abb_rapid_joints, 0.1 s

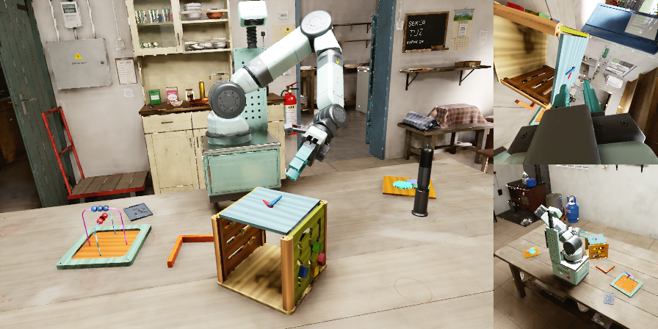R joints -92 55 -51 130 -52 34 32, 372 89 243, 62 -68 -39, 57 5 82, 30. Camera 1130 -139 536, -94 14 -33, 16 98 -6
MoveAbsJ [-92.0,54.7,-51.4,130.2,-52.3,33.7,31.8], vmax, fine, tool0;
g_MoveTo 29.6;

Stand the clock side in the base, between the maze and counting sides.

MoveAbsJ [-98.1,68.1,-51.7,128.4,-47.2,36.0,48.3], vmax, fine, tool0;
